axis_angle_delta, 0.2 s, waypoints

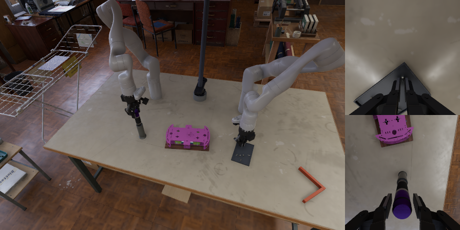R 463 -261 974, -1 0 -100, 100 0 -1, 45. L 376 335 788, 0 0 -100, -70 72 0, 8. Camera 1136 250 1712, -66 -28 -69, -32 94 -8

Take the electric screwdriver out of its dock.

right position: 0.0 0.0 0.0; rotation: 0.20 -0.97 0.10 0.7; gripper: 1.5
left position: 0.0 0.0 -0.2; gripper: 0.9
